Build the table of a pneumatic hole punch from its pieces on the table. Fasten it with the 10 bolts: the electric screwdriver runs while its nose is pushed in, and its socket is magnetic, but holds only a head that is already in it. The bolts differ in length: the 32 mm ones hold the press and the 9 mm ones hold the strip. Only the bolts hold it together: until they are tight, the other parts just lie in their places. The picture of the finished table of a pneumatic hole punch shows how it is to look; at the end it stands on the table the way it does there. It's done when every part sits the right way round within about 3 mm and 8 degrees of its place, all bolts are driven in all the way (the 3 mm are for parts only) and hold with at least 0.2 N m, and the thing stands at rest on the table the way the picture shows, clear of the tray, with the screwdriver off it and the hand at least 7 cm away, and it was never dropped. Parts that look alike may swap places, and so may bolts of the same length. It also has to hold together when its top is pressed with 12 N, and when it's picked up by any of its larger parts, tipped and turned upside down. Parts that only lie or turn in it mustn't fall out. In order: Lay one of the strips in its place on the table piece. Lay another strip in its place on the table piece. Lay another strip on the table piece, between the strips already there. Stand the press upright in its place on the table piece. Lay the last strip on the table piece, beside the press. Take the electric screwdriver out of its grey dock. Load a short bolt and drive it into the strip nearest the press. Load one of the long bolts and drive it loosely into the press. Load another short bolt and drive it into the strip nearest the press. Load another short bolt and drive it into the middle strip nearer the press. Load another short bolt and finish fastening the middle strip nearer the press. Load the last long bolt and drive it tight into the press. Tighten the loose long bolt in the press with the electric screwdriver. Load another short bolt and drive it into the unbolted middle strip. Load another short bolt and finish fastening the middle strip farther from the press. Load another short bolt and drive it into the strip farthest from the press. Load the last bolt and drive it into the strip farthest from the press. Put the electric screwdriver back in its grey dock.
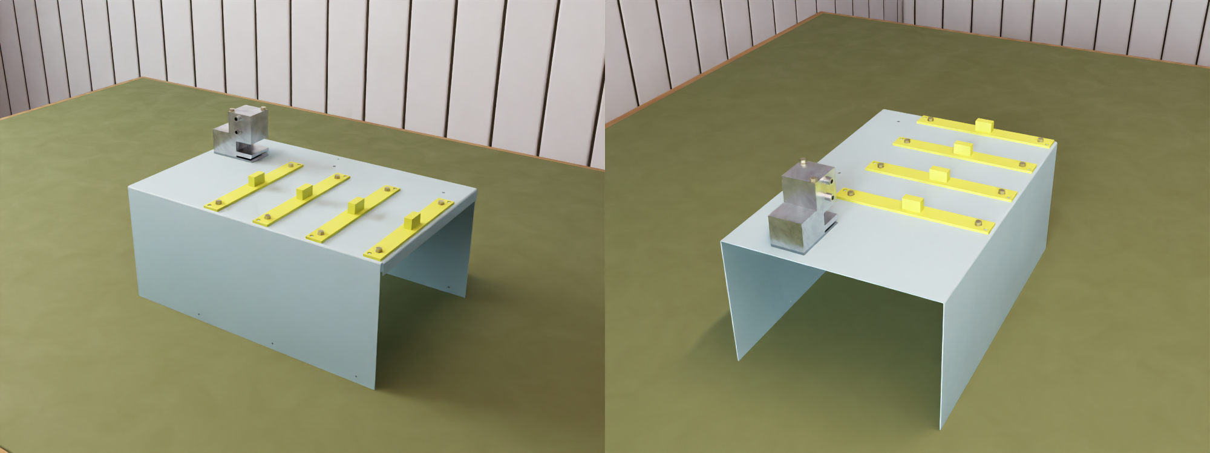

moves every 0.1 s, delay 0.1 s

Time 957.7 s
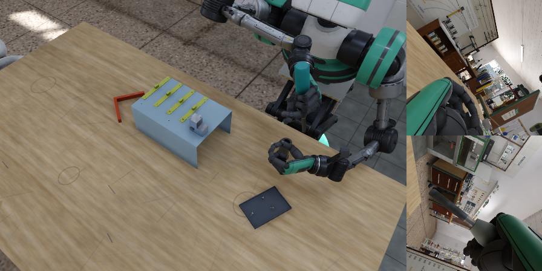C551 R552652386430523432568491428000t515551620i523545624m505536618r490539572l478537569e511642499 L550700402429479567569500573000t518461606i519448608m507456569r490459561l478460555e663741439

hold
Li500503498
hold
hold
hold
hold
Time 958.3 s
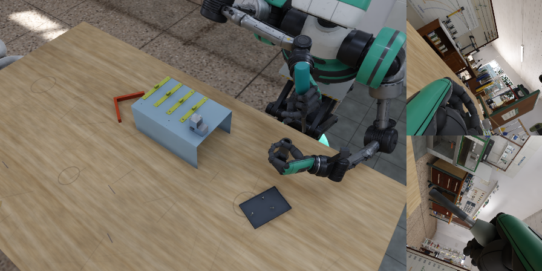C551 R552653386430522432568491428000t515551620i523545624m505536618r490539572l478537569e511642499 L550700402429479567569500573000t518462606i519448608m507456569r490459561l478460555e663741439

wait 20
Lt500498500
hold
hold
R498502502501500501500
R494506504502500504500
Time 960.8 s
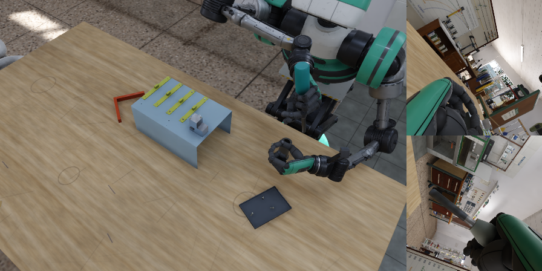C551 R552652386430522432568491428000t515551620i523544624m505536618r490539572l478537569e511642499 L550700402429479567569500573000t518462607i519448608m507456569r490459561l478460555e663741439

R487512505503500508500
R480517507504500512500e493499511
R477522508505500514500
R480524508505500513500
R486523505504500508500
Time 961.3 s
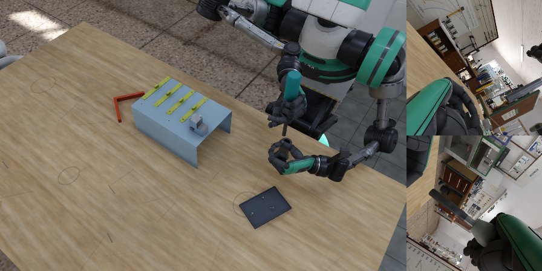C551 R543661389427513433568509428000t515552620i523544624m505536618r490539572l478537569e508642503 L550699402429479567569500573000t518462607i519448608m507456569r490459561l478460555e663741439

R494519502503500504500
R499511500
R501504500 Lt499498499
hold
hold
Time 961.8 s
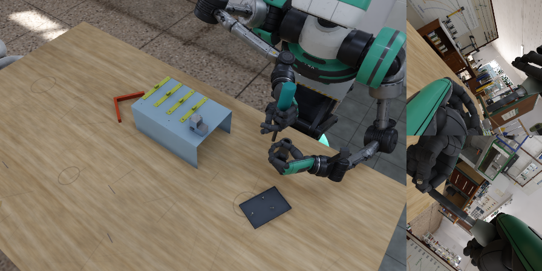C551 R541668390427510433568515428000t515552620i523544624m505536618r490539572l478537569e506645504 L550700402429479567569500573000t518462607i519448608m507456569r490459561l478460555e663741439

R500499501500500499500
hold
hold
hold
Lt501497498
hold
